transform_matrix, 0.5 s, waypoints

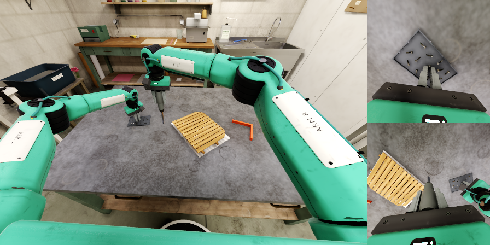R 655 151 245, 0 0 -100, 0 100 0, 34. L 758 361 17, 3 4 -100, -71 71 0, 8. Base. Camera 139 7 596, 72 4 -69, 5 -100 0
right matrix: -1.000 0.003 0.005 0.655 0.003 1.000 0.004 0.151 -0.005 0.004 -1.000 0.245; gripper: 0.034
left matrix: -0.704 -0.709 0.034 0.758 -0.708 0.705 0.038 0.361 -0.051 0.003 -0.999 0.017; gripper: 0.008
base: 0.000 0.000 0.000

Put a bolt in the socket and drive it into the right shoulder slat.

right matrix: -1.000 0.003 0.005 0.654 0.003 1.000 0.003 0.151 -0.005 0.003 -1.000 0.246; gripper: 0.025
left matrix: -0.701 -0.712 0.033 0.759 -0.711 0.702 0.037 0.361 -0.050 0.002 -0.999 0.013; gripper: 0.009
